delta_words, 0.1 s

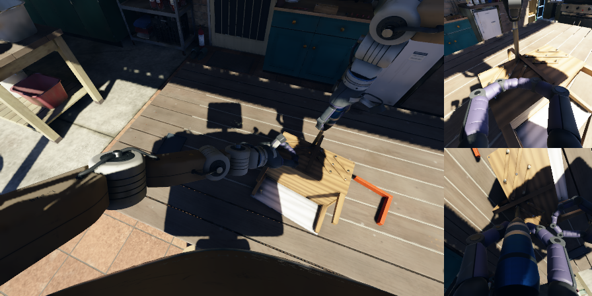R 319 424 384, -1 100 1, -87 0 -50, 22, tips 0 -20 145, 0 18 146. L 235 510 343, 84 38 38, 41 0 -91, 0, tips 0 6 129, 0 -5 130. Base. Head 0 55. Camera 692, 0 82 57, 100 0 0

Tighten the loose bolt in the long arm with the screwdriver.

R down 1 tipaway 0 close 15t500521490i500469484 L right 0t500498498i500504497
